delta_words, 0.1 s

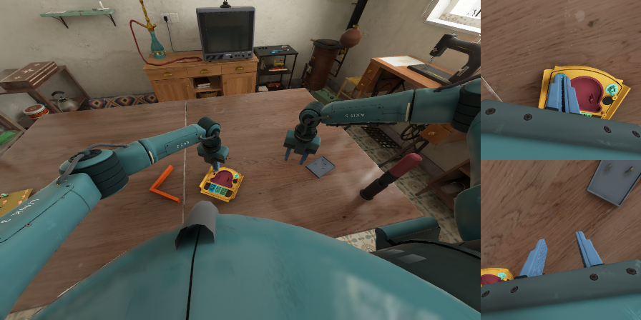R 214 492 405, 0 100 -1, 93 0 -36, 48. L -103 546 410, 0 100 1, 93 1 -36, 2. Base. Camera 580, 0 77 63, 100 0 0

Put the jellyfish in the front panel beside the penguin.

R right 0 L left 1 down 3 tipaway 0 close 2 B500500500
